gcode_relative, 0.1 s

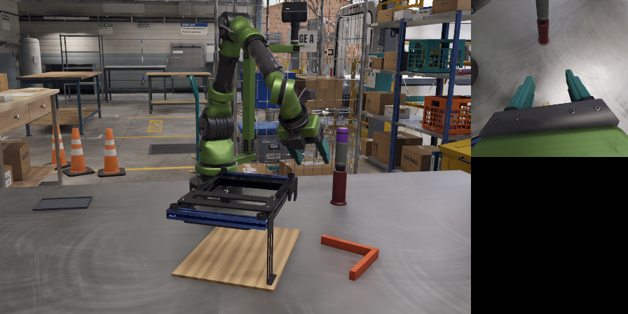R 358 -59 179, 5 62 -78, 98 13 17, 62. Camera 859 -1052 431, -58 78 -22, 80 60 0

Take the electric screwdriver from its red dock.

G91 G1 X-1.3 Y22.7 Z-2.0 A2.3 B1.3 C-0.8 S62.2
